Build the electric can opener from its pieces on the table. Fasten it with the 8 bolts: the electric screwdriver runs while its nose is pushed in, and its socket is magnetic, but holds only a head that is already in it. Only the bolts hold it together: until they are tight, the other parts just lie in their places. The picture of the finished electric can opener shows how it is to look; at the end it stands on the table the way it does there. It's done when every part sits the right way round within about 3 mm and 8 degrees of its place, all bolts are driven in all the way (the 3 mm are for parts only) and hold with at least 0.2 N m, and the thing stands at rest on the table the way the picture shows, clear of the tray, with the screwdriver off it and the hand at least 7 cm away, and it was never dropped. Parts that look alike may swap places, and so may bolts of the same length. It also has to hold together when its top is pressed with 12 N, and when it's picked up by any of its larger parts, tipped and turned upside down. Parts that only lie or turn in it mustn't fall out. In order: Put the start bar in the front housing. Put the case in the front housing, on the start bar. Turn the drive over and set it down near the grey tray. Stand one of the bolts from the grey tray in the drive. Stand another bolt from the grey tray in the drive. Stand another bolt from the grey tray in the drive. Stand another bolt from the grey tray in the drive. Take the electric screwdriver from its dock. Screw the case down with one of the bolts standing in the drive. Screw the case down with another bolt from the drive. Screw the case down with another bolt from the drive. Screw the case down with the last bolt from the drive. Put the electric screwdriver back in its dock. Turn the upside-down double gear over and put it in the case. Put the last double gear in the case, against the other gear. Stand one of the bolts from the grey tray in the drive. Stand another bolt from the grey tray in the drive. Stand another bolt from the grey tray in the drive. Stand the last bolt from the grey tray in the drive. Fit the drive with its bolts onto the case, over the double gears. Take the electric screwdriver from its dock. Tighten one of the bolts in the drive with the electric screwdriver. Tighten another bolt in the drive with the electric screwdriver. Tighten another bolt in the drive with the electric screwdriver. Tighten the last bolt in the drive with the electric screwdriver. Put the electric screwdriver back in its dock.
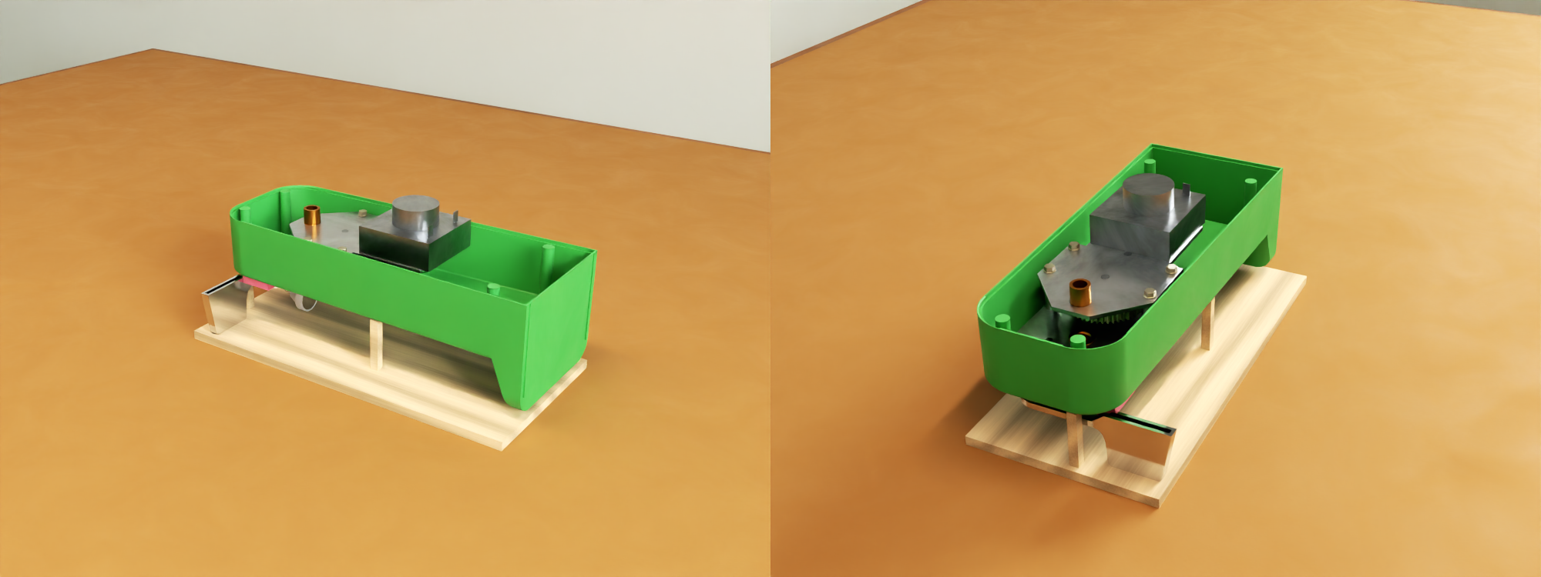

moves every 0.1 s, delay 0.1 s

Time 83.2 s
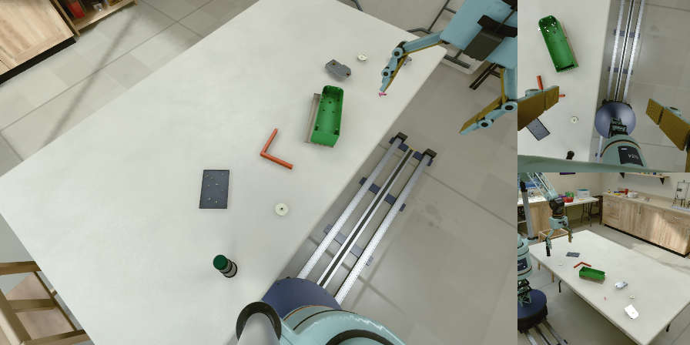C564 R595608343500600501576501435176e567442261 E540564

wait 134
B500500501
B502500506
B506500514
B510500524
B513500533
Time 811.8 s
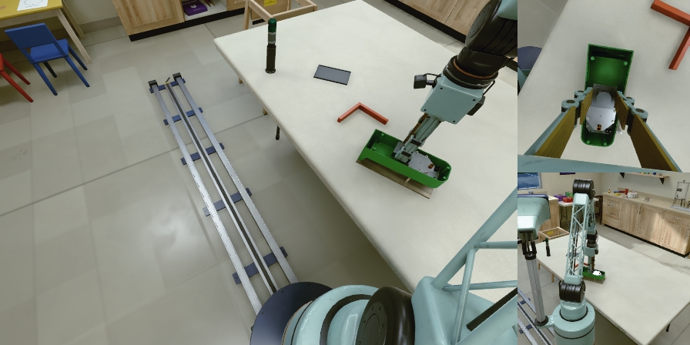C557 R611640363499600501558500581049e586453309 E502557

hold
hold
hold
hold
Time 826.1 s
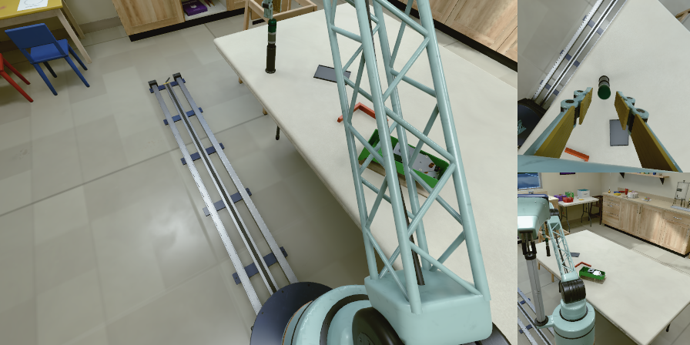C557 R514602497500600500552500585051e532516381 E502557

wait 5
R500503500500500500494
R500512501
R500523501
R500534501
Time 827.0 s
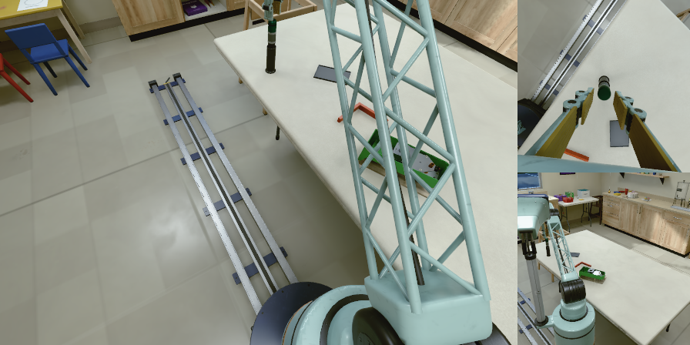C557 R514607497500600500552500585045e532517381 E502557

R500539500
R500539501
R501534500
R501523500
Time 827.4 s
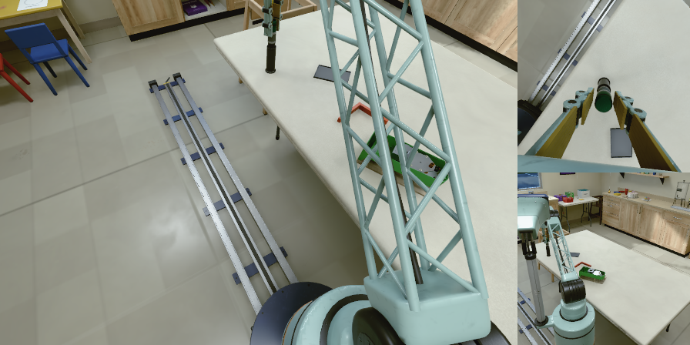C557 R514623498500600499552501585045e532520383 E502557

R500513500
R500506500
R500504500
hold
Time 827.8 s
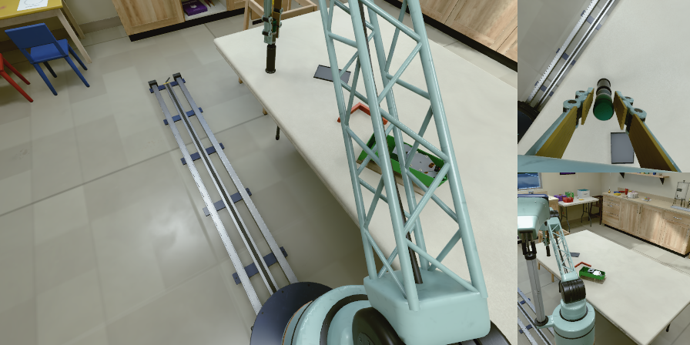C557 R514627498500600500552500585045e532521383 E502557

hold
R499499500500500500460
R499500500500500500460
R500500500500500500460
R501500500500500500460
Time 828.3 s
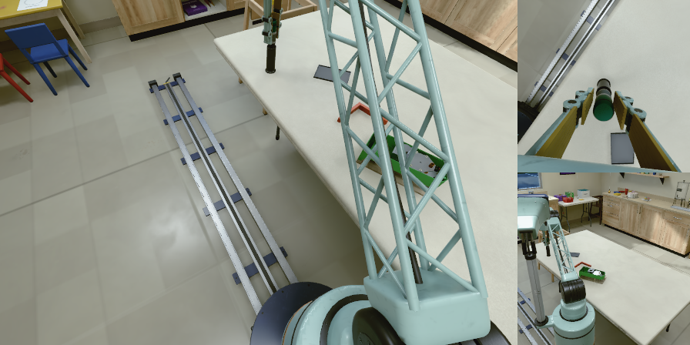C557 R514627498500600500552500585034e532521383 E502557

R500500500500500500467
hold
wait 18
R500497500
R500491500
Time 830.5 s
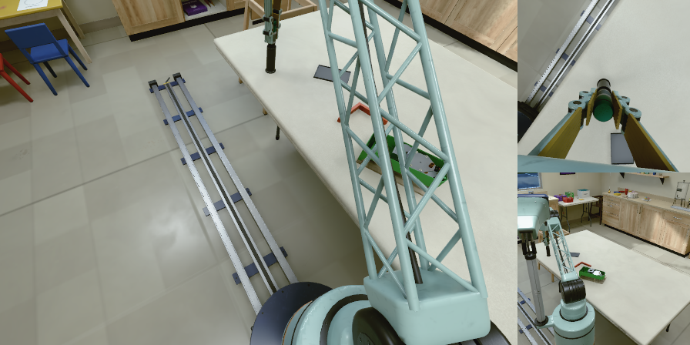C557 R514627498500600500552500585032e532521383 E502557

R501484500
R501480500
R500478499
R499477500
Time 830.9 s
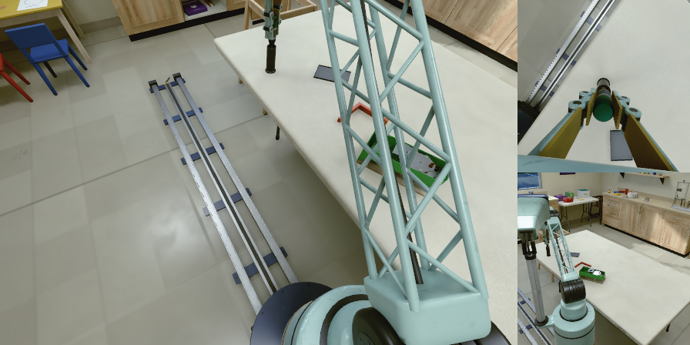C557 R514621498500600500552500585032e532518382 E502557

R500475500
R501476500
R501474499
R500471499
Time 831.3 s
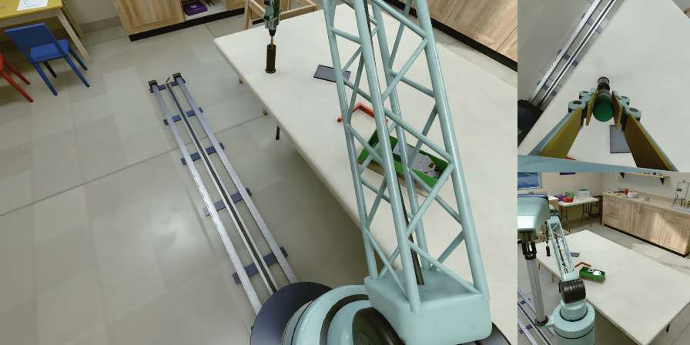C557 R514611497500600500552500585032e532517381 E502557

R499468499
R499467501
R502468499
R506472494
